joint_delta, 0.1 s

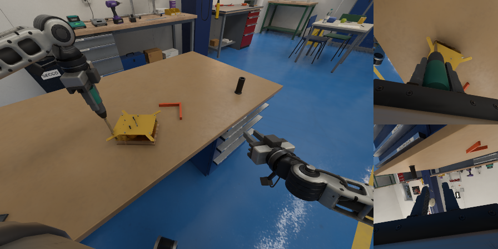R joints 53 56 -88 122 -21 -45 -89, 489 -126 138, 87 38 -32, -39 92 0, 28. L joints 78 73 -68 96 88 -101 137, 424 412 227, 0 -1 -100, 91 42 0, 34. Torso joints 398. Base. Head 14 45. Camera 119 19 513, 69 17 -71, 24 -97 0

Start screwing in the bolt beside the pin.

R500500500500501500500500 L499499498498500499497466 B500500500
